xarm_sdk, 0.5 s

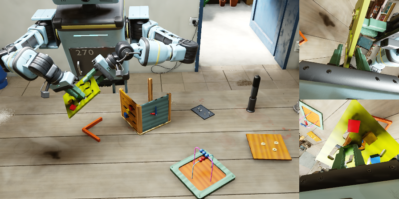R 542 -5 339, -20 54 -82, -38 -81 -44, 22. L 470 26 358, 28 -77 -57, 20 -54 82, 34. Base. Camera 1605 281 1049, -82 0 -57, 2 100 -2
right.set_servo_cartesian([541.7, -5.0, 339.1, -151.6, 21.2, -13.8])
right.set_gripper_position(166)
left.set_servo_cartesian([469.7, 26.1, 357.6, 124.9, 0.1, 20.4])
left.set_gripper_position(260)
base.move(0.0, 0.0, 0.0)

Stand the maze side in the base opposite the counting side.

right.set_servo_cartesian([541.6, -5.2, 338.6, -151.7, 21.4, -13.8])
right.set_gripper_position(1)
left.set_servo_cartesian([469.9, 25.8, 356.9, 124.9, 0.2, 20.4])
left.set_gripper_position(0)
base.move(-0.1, 0.1, 0.0)
